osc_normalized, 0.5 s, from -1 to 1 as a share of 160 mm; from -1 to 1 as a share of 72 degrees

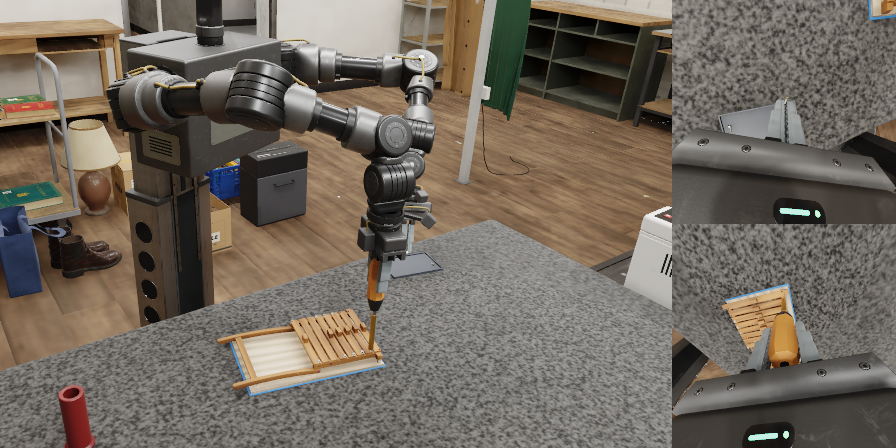R 629 -209 199, -1 -3 -100, 78 -62 1, 31. L 540 153 82, 21 -36 -91, -86 -50 0, 2. Base. Camera 1051 -1158 829, -43 79 -44, 86 50 5

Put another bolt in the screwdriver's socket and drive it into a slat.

[0.009, 0.002, 0.001, 0.000, 0.000, 0.000, 1.00, 0.012, -0.702, 0.069, -0.423, -0.169, -0.176, 0.94, 0.000, 0.000, 0.000]
